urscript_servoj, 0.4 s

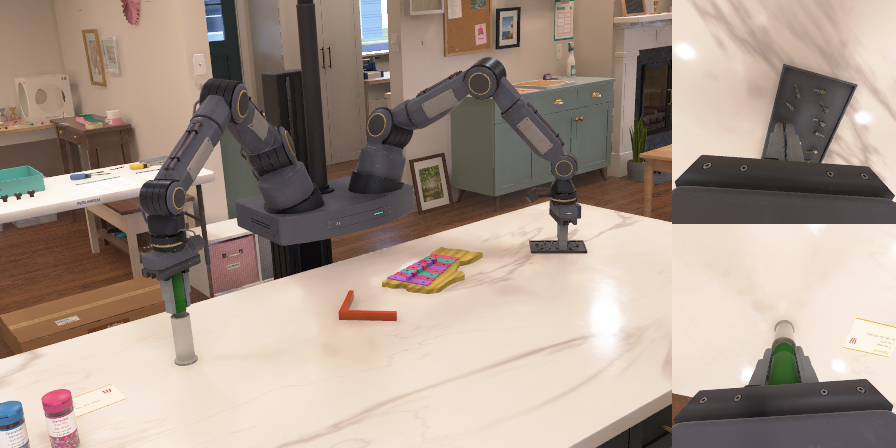R joints 35 47 -28 59 9 62 -76, 422 -637 887, -1 1 -100, 35 -94 -1, 29. L joints 10 59 -34 76 17 41 15, 509 434 777, 0 0 -100, -81 59 0, 3. Torso joints 540. Base. Camera 1759 -1112 1434, -80 52 -28, 56 83 -7
servoj([0.6073, 0.8205, -0.4922, 1.0243, 0.1610, 1.0812, -1.3252]) # right
rq_move(187) # right
servoj([0.1692, 1.0336, -0.5990, 1.3326, 0.2964, 0.7168, 0.2660]) # left
rq_move(249) # left
set_torso([0.540])
set_base([0.000, 0.000, 0.0000])

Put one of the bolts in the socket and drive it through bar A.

servoj([0.5877, 0.7628, -0.5000, 1.0110, 0.1416, 1.1503, -1.3167]) # right
rq_move(255) # right
servoj([0.1189, 0.9700, -0.6148, 1.3924, 0.2988, 0.7537, 0.3092]) # left
rq_move(255) # left
